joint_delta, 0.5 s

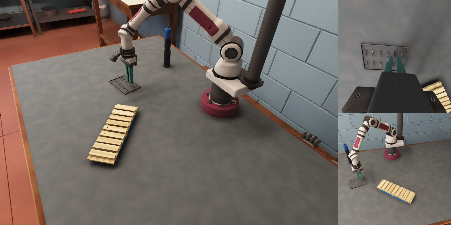R joints 49 47 91 -13 49 110, 296 -339 39, 0 0 -100, -16 99 0, 10. Camera 667 580 685, -42 -63 -66, -85 53 4

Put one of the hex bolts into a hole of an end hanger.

R501511500506487501500
